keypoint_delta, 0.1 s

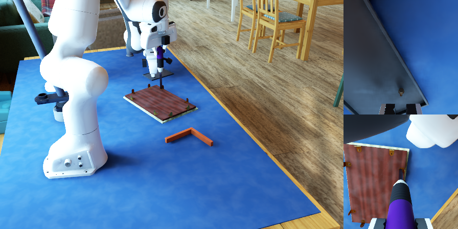R -66 545 1594, -1 100 1, 72 0 70, 31. L -118 730 1771, 0 100 0, 12 0 -99, 12. Camera 758, -1 49 87, 100 2 0

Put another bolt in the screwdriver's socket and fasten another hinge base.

R500500500523500522478500478 L501501500501500496499500504
